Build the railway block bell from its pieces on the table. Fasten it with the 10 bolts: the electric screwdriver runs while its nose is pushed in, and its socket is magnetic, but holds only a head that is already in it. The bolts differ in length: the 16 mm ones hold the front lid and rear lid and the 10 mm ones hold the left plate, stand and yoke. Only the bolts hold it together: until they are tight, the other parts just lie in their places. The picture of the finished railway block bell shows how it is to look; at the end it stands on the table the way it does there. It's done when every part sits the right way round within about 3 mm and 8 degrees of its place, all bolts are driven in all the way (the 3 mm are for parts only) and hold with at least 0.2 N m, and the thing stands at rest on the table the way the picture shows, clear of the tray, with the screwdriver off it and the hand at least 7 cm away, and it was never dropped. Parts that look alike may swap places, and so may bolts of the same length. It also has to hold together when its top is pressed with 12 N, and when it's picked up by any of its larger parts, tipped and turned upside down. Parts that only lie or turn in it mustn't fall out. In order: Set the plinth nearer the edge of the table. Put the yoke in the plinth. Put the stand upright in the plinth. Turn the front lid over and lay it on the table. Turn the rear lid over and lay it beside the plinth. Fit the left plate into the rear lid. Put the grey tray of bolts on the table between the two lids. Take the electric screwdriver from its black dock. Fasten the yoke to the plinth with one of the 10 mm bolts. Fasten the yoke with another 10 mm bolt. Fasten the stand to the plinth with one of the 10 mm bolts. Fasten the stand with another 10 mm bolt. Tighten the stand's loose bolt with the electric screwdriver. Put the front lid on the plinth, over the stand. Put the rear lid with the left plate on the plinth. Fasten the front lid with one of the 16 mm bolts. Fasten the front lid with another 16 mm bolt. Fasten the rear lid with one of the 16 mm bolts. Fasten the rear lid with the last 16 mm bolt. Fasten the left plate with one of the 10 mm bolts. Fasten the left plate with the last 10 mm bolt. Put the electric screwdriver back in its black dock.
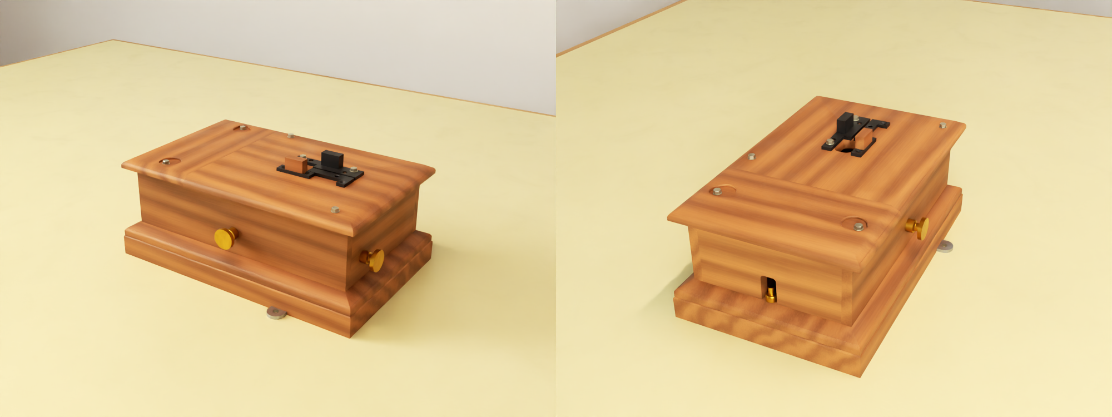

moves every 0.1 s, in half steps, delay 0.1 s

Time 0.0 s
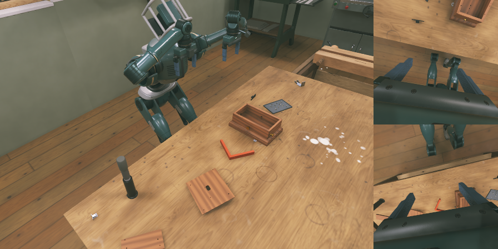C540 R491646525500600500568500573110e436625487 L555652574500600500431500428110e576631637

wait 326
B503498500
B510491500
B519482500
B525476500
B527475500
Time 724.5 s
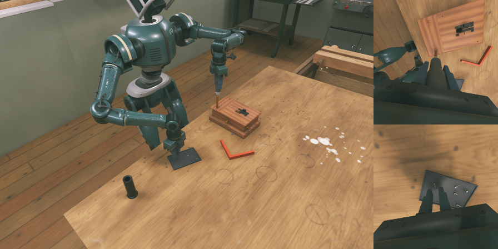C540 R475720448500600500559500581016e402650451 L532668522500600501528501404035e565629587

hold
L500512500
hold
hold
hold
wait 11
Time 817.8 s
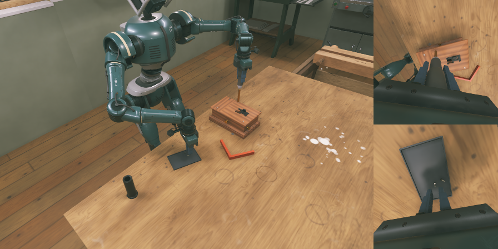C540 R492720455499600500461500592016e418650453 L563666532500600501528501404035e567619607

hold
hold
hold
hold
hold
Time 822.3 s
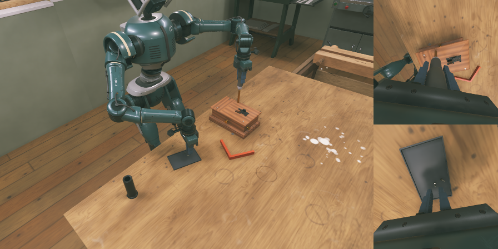C540 R492720455499600500461500592016e418650453 L563668532500600501528501404035e567619607

hold
hold
hold
hold
hold
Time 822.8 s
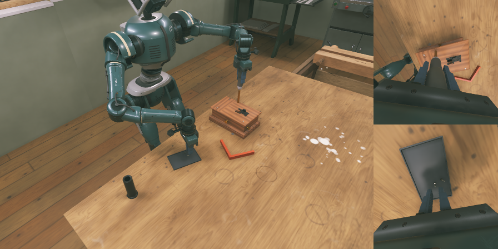C540 R492720455499600500461500592016e418650453 L563668532500600501528501404035e566628606

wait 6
R501504498500500500496
R501510498500504500500
R503520499500506500496
R502526501500506500500
R500528500500506500500
R500522500
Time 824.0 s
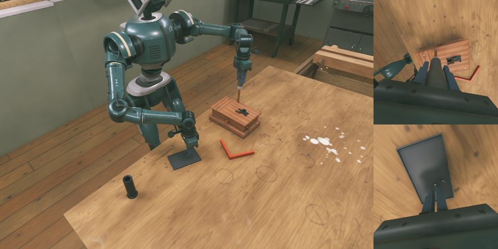C540 R492724455500600500463500593007e419652454 L563668532500600501528501404035e566628606

R502512501
R500506500
hold
R501502498500500500493
hold
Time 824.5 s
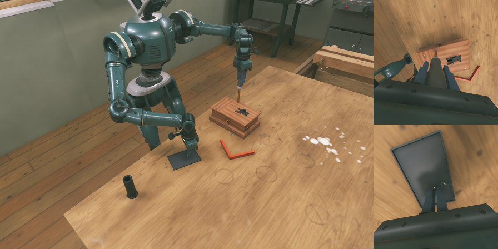C540 R492726455500600500465500594007e419653454 L563668532500600501528501404035e566628606

hold
hold
hold
hold
hold
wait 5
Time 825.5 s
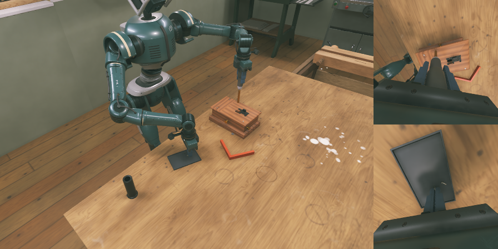C540 R492726454500600500465500594002e419653454 L563668532500600501528501404035e566628605

R500496500 L500510500
R500486500 L500506500
R502470501501496498500 L500502500
R505456504503490497500 L500496500
R507456510505478494500 L500492500
R510472518506464487500 L500488500
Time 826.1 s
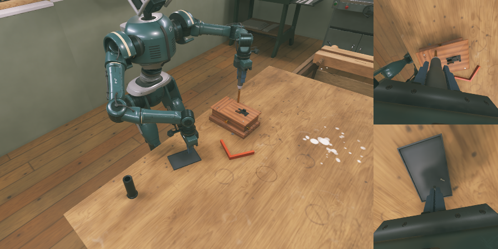C540 R493719455501600501460500592002e418651453 L564667532500600501528501404035e566628605

R512486523508452482500 L500478500
R512490527509444480500 L500466500e504472500
R514490528510440478500e483492494 L498464499
R513492530510440478500 L496462498e503468497
R514490528507440475500 L490466493e503466493
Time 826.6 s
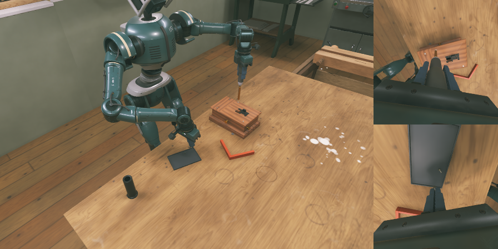C540 R496715462517598514420505559002e413648451 L563659532500600501528501404035e567622605

R514490528503442473500e484502502 L481472489
R514488526501442470500 L472478483
R515488529500442467500 L464484477e500478476
R513492530500444467500 L457494474
R512488527498444466500 L453492468
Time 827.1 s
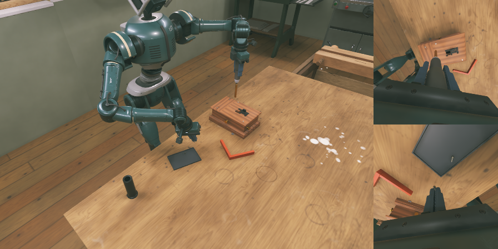C540 R500713469530592527405527516002e409649451 L557655528500600501528501404035e567617601

R512488527496444465500 L449492468e497490459
R512488527492446464500 L447490467
R512488527491450461500 L446492469
R512488527490452458500 L446492469
R512488527489452457500 L449492468e490474458
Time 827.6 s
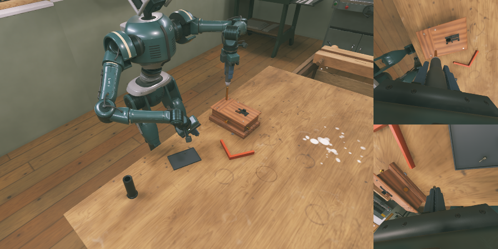C540 R503709477543581540422556471002e405651453 L543653520500600501528501404035e566614590

R514486528489452456500 L449490468
R514486528488454455500 L449490468
R512488527486456454500 L449492468e484486453
R512486527482458452500 L451490467
R512486527481462450500 L450490469
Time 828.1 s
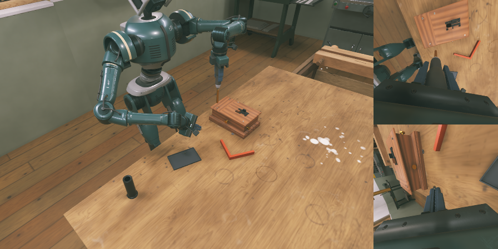C540 R506706484554567552469573439002e403655455 L530651511500600501528501404035e563610578

R512486527481464450500 L452492470
R513486525481464450500 L456492471
R513486525479466449500 L461492476
R512486527478468446500 L463494479
R512486527476470445500 L469496482
